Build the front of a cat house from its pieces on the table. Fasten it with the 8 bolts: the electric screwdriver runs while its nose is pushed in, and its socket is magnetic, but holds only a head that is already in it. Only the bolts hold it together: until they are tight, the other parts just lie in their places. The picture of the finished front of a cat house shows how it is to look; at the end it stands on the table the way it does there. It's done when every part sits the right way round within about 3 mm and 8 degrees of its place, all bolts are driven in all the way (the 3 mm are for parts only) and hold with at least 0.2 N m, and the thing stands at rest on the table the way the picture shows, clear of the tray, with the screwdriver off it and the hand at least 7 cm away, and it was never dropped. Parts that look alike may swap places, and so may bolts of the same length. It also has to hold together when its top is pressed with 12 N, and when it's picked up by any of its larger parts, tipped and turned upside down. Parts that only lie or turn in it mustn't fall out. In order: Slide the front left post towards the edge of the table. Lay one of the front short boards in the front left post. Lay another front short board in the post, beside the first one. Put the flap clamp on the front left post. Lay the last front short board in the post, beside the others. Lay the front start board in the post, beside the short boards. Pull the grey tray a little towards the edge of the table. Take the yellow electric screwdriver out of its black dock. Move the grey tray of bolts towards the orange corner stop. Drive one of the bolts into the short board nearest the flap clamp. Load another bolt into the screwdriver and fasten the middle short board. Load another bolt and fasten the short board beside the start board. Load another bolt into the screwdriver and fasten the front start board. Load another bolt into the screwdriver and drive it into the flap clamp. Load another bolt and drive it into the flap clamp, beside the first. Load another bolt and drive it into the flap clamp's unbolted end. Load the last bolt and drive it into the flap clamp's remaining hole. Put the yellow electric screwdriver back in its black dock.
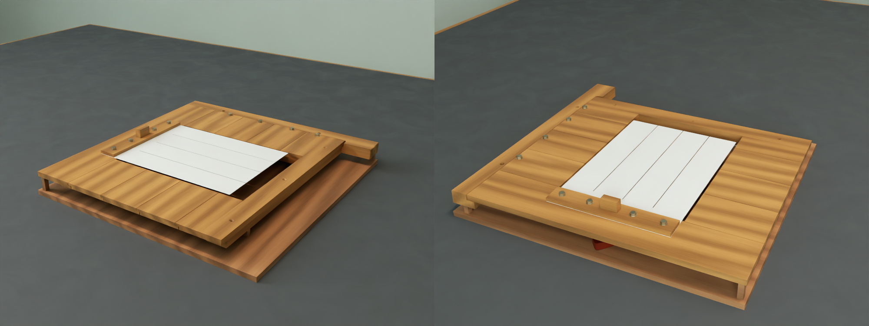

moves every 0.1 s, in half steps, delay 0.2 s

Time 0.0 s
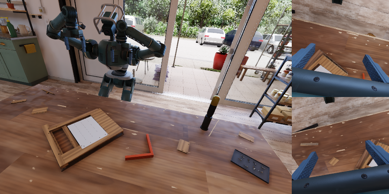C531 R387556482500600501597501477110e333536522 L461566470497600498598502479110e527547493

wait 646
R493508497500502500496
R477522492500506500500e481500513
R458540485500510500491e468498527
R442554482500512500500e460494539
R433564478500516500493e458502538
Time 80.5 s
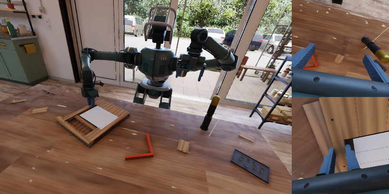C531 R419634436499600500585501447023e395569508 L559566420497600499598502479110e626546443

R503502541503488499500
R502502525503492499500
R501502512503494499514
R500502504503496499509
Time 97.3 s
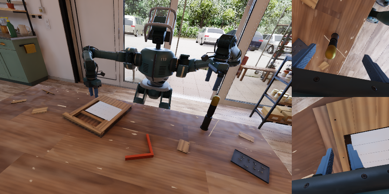C531 R420624449500600501590501457032e393568520 L593570407501600498498502600107e641545460

L557506482501404498500e514508513
L557504482498404499500
L559506483498404499500
L559508483500404500497
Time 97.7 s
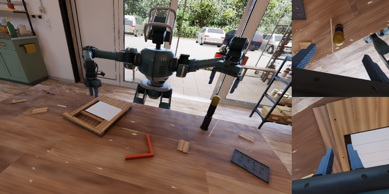C531 R420624449500600501590501457032e393568520 L605571405502600500441501581107e644547463

L555508482500404500507e507504510
L555508482501404498500
L555506482501406498500
L557506482500406500500
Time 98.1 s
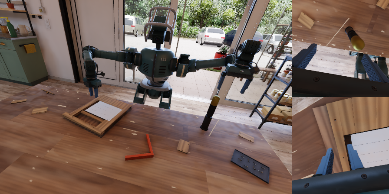C531 R420624449500600501590501457032e393567520 L620572403501600501401501515104e646549465

L559504483500404500500
L557502482500404500503e499496502
L555504482501404498500
L554504483499404497495
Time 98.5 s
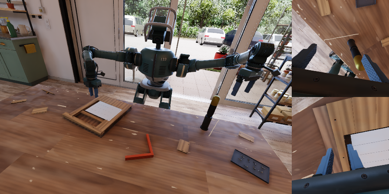C531 R420624449500600501590501457032e393568520 L630573401500600502410501456104e647550465

L554506483499404497500
L555506482500404500500
L556508480500404500500e491490491
L555510482500406500500
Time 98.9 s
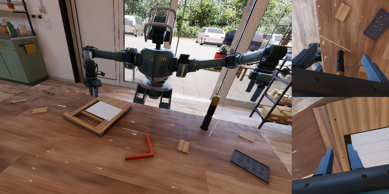C531 R420624449500600501590501457032e393568520 L641574398499600502467502405102e646550465

L554510483498408499500
L552514483501408498503
L549528481501414498500
L542542482500428500500
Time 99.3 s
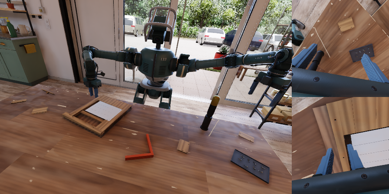C531 R420624449500600501590501457032e393567520 L651576394497600501535502406102e644548462

L532556488498446499495
L519562493498466499500
L508560497500482500500
L505558498500492500500
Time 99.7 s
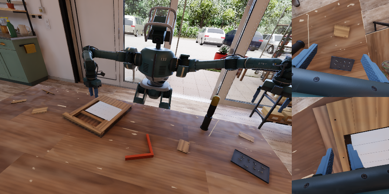C531 R420624449500600501590501457032e393567520 L658586390497600499574502433100e643550459

L503560499
L502560501e514536507
L500556500
L500554500
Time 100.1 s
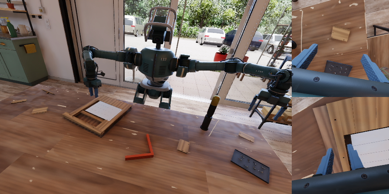C531 R420624449500600501590501457032e393567520 L659598390497600499578502437100e646556461

L499552502
L501556503
L499556502
L497556501
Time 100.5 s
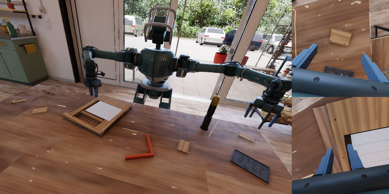C531 R420624449500600501590501457032e393568520 L659610390497600499578502437100e648562462

L497552501
L499542502
L502524501
hold
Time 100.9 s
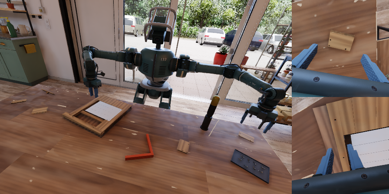C531 R420624449500600501590501457032e393568520 L659621390497600499578502437100e649565463

hold
hold
hold
hold
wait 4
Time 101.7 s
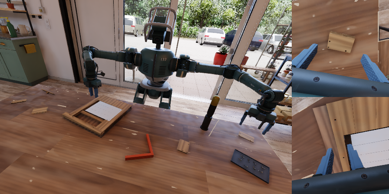C531 R420624449500600501590501457032e393568520 L659623390497600499578502437100e649566463

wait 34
L500500500500500500496
L500514500
L501534503500500500494
L503554504
L504562502500500500497
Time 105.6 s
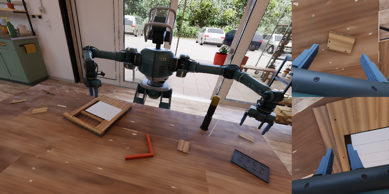C531 R420624449500600501590501457032e393568520 L659625390497600499578502437091e649566463

L503554499
L501542498
L498526499
L500518500
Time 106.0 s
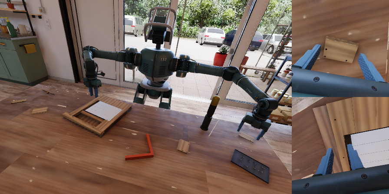C531 R420624449500600501590501457032e393568520 L659637391497600500578502437087e649569462

L500510500
L502504501500500500503
L500500500
L500500500500500500484
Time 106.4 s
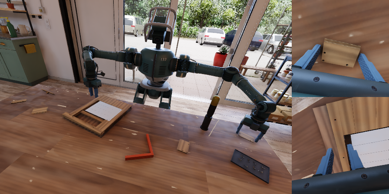C531 R420624449500600501590501457032e393568520 L659640391497600499578502437087e648570461

hold
hold
hold
hold
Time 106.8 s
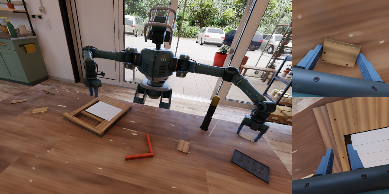C531 R420624449500600501590501457032e393568520 L659640391497600499578502437076e648570461

hold
L500500500500500500493
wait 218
R500496500 L500496500
R500484500e499484502 L500486500
R500468500e499466502 L500470500
R500456500e499452502 L500456500e502460501
R500448500e500444500 L500446500e501452503
